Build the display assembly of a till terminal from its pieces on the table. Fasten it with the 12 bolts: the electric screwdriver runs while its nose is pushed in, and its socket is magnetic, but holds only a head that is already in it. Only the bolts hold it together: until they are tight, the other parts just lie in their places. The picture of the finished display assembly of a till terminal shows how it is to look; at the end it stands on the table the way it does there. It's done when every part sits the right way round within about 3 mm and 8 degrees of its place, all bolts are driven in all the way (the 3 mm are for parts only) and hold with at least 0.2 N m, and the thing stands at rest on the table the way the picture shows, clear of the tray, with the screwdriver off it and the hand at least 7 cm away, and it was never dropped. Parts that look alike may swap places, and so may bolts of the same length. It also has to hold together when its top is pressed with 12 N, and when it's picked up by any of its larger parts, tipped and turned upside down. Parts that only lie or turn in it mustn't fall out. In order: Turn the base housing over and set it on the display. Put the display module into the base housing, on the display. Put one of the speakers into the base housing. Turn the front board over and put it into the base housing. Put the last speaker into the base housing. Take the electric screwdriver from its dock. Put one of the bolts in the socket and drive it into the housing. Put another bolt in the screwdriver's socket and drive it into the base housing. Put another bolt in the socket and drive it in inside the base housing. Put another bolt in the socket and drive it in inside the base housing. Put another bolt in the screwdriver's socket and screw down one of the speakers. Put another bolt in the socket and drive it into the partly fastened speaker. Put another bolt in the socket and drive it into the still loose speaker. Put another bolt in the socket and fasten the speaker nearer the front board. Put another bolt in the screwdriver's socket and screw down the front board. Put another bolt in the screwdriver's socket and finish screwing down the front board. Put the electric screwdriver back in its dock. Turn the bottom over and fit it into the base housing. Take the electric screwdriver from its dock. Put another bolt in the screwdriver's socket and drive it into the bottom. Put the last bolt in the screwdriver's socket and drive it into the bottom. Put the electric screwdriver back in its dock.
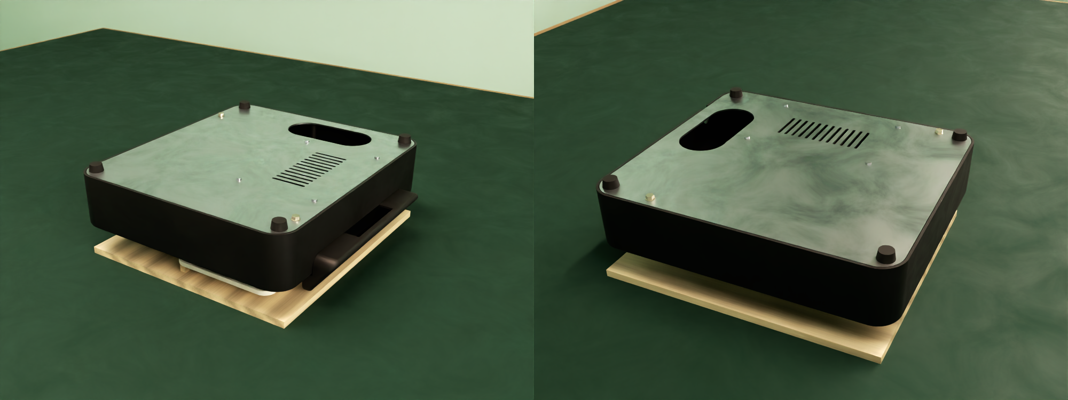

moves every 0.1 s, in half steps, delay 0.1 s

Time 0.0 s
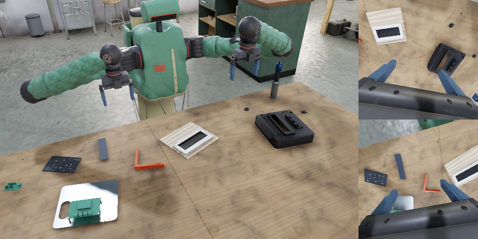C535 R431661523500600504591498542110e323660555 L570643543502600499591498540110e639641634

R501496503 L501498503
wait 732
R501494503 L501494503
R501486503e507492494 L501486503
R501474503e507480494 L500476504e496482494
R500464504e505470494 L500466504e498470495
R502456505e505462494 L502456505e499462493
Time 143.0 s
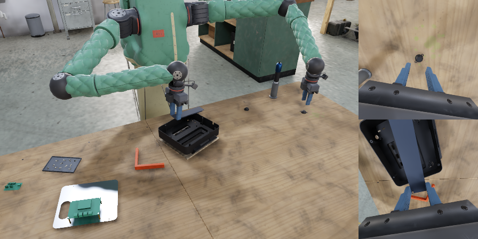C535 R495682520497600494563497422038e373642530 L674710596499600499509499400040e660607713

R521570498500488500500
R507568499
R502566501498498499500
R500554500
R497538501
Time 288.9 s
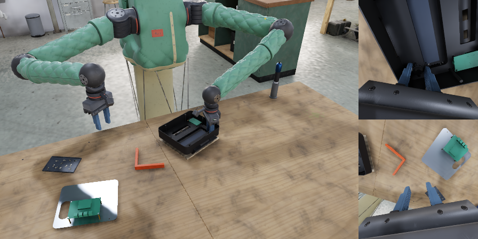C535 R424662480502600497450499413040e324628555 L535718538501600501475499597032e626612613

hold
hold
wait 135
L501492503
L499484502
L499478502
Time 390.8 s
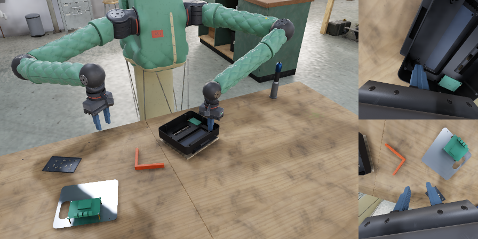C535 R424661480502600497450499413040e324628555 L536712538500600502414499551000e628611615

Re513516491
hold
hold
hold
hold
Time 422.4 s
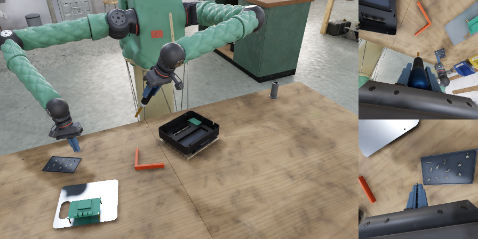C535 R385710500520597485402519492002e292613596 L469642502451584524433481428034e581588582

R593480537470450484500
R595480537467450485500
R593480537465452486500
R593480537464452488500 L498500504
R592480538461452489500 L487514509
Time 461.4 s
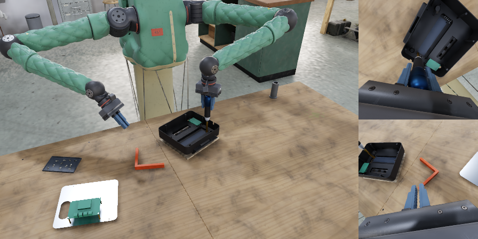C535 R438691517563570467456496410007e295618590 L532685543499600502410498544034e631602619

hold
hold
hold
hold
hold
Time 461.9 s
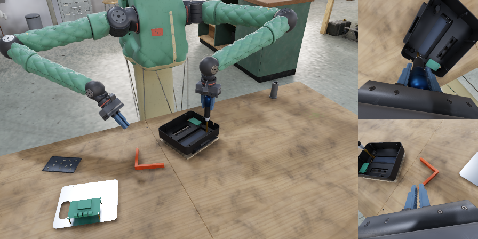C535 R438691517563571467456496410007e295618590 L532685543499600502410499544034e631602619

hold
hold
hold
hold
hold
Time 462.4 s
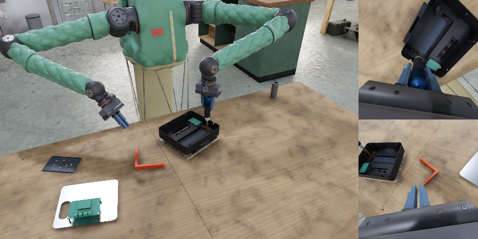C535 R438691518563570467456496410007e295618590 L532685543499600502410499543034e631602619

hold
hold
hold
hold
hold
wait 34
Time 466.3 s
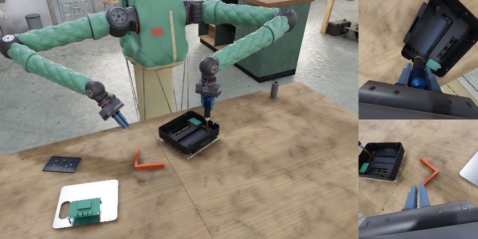C535 R438691517563570467456496410007e295618590 L532685543499600502410499544034e631602619

hold
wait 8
R503496503
R515486507499498502500
R532472512500496504500
R552464517501492507500
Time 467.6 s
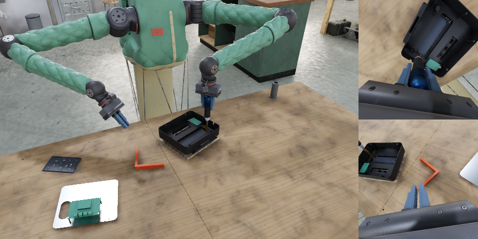C535 R440689518562571467457496410007e297620588 L532685543500600502410499544034e631602619

R567460522502490510500
R576462526503490512500
R581468529503488512500
R588478530503486512500
R595484533503486512500e589564411
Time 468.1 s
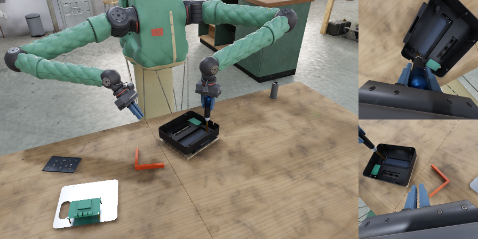C535 R457681523558577474466495406007e306631575 L532685543499600502410498544034e631602619

R595492533505486513500
R595494533505484513500
R593502532503484512500
R595510533503484512500
R581526529504488511500
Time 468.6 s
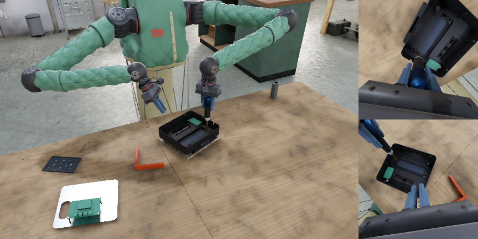C535 R486680533550585487482495402007e338649549 L532685543499600502410498544034e631602619

R567540522503490508500 L501504503
R548558516502492505500e557536482
R533568511503496503500
R519574507
R512574503
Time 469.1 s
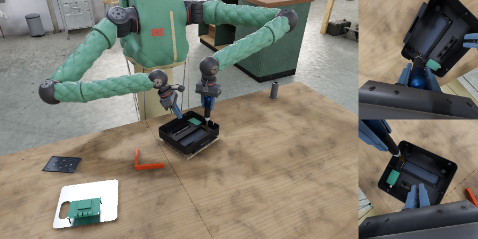C535 R500693537546589493490497401007e351657545 L532685543499600502410498544034e630602619

R508570502
R508570502
R506554501
R505538503
R504520502
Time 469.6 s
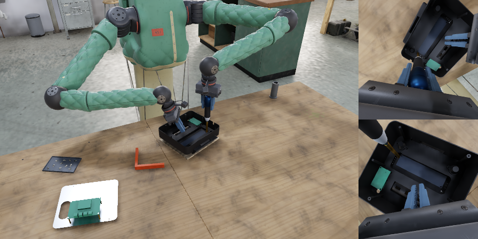C535 R502714536546589493490497401007e353667548 L532685543499600502410498544034e630602619

R501514503
R499510502
R500508500e505500498
R502504501
hold
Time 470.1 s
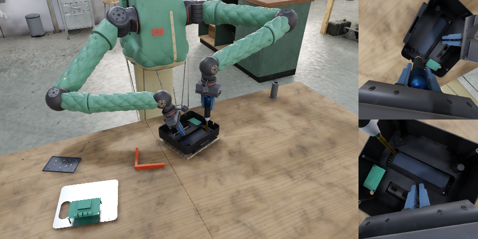C535 R502717536546589493490497401007e353667549 L532685543499600502410499544034e630602619

hold
hold
hold
hold
R502504501
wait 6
L501498503
L501492503
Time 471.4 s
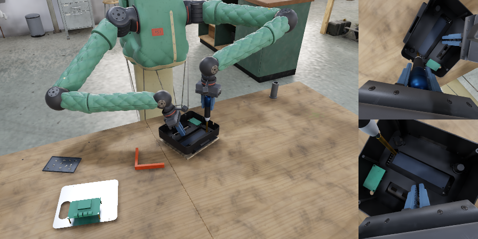C535 R502717536546589493490497401007e353667549 L532685543499600502410499544034e630602619

L501488503
L501488503
L501484503
L501484503
L501490503
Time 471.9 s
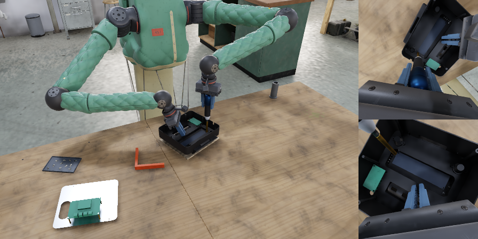C535 R502717536546589493490497401007e353667549 L532683543499600502410499544034e631601619

L501494503
hold
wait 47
R499500502 L501490503
R495482502 L501472503
R489458504 L501450503
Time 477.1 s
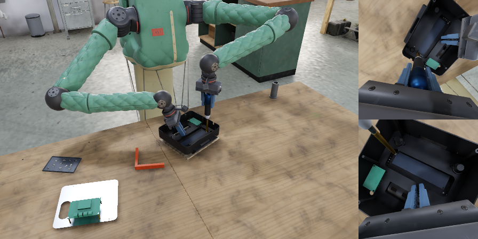C535 R502716536546589493490497401007e353667549 L532680543499600502410499544034e631599619

R484434506 L500428504
R474424503498498499500 L497414501500498500500
R454428494498496504500 L485410493501492503500e486464491
R435444488497494505500e455452506 L468418483504482506500
R419472480497490507500 L445438466508470512500
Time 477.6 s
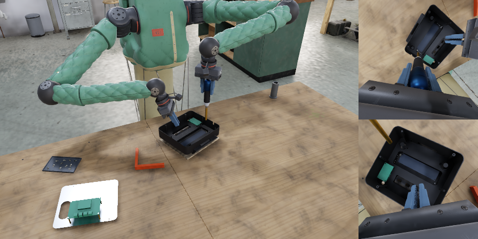C535 R494700535545589493492496400007e346659548 L530662542498600502408497540034e630591620

R409496473496488509500 L428454451510460516500
R406508470498488510500 L417468446514454517500
R407508472498488510500 L417472446515454516500e437508436
R406506474495488511500 L417474446517454515500
R407504477495488511500e449460534 L419474447517456515500
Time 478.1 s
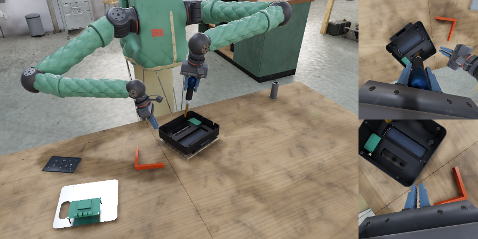C535 R465700527537593494505492400007e324644559 L507651526479597512402479495034e614589603

R406506474498488510500 L421474448518454513500
R407506472498488510500 L419474447521454512500
R407506472498488510500 L417474446523456513500
R403506473498486510500 L417474446525456512500
R404506473498486510500 L421474448524460511500
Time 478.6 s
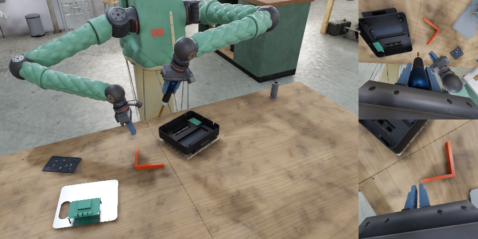C535 R441703519530595496516491402007e313635568 L486646513463591519415475454034e599591592

R407504472498488510500 L428476456523464508500
R407504472498488510500 L449480468517472506500
R406506474497488512500 L466484478511482505500
R409506473498488510500 L481488489507490503500
R407504472498486510500 L491492496505494503500
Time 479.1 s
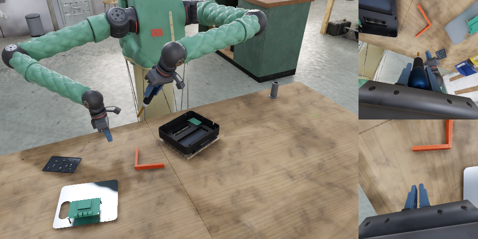C535 R415705511522598497529491405007e302625580 L470642503452585523432480430034e584593583

R405506472498488510500 L498496499
R404506473499488511500
R403506473499486511500
R404504473499486511500
R406504474499488511500
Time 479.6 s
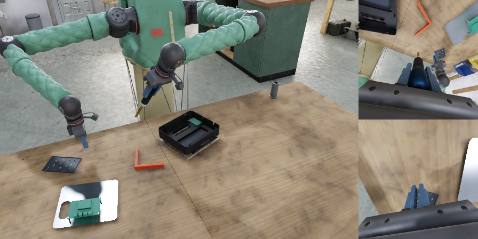C535 R388708503513599498542493409007e296618588 L469642502451584524433481428034e582593582

R406506474500488509500
R407510472500486509500
R412516475500488509500
R433532482498492508500
R455548488499494506500
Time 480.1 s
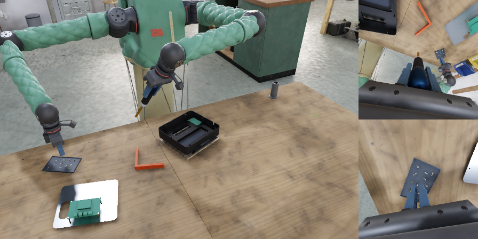C535 R363712495505600500552497415007e293614593 L469642502451584524433481428034e582593582

R477546494
R492534498
R498520504
R500508504
R501500503
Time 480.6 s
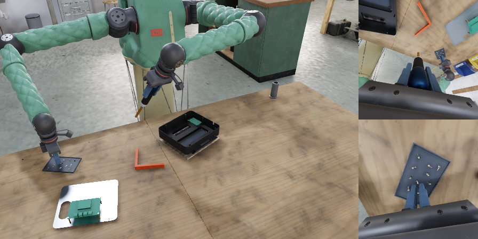C535 R358723494503600500554499416007e294616592 L469642502451584524433481428034e582593582

hold
hold
hold
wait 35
R501500503500498500500
R502506501498496499500
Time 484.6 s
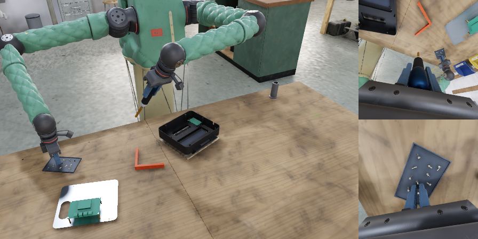C535 R358723494503600500554498416007e294617591 L469642502451584524433481428034e582593582

R502510501
R501510503500498500500
R500506504
hold
hold
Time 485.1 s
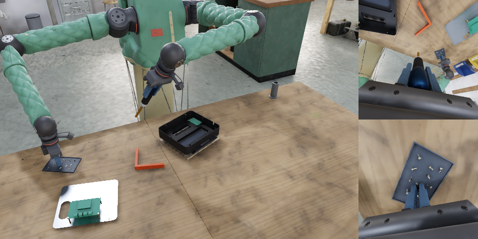C535 R358726494504600500556498417007e295618591 L469642502451584524433481428034e582593582

R499498502499500502493
hold
L501494503
hold
hold
hold
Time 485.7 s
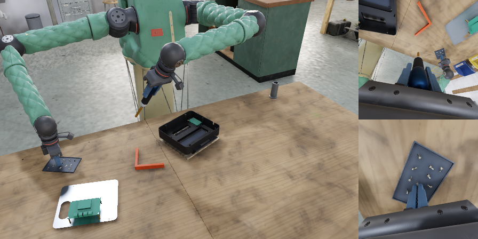C535 R358726494503600500556498417002e295618591 L469641502451584524433481428034e582593582

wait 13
R501492503
R503476503
R509454504499504497500
R528438511497510492500
R549436518493518486500
R570450526492528479500
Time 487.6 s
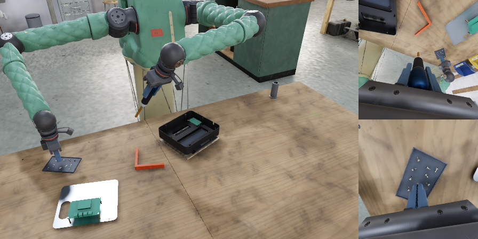C535 R362716495507600498551494414002e293613594 L469641502451584524433481428034e583593582

R589468532493534472500
R595478533492536470500
R596482531493534468500
R599482533496534465500
R598482532498536466500
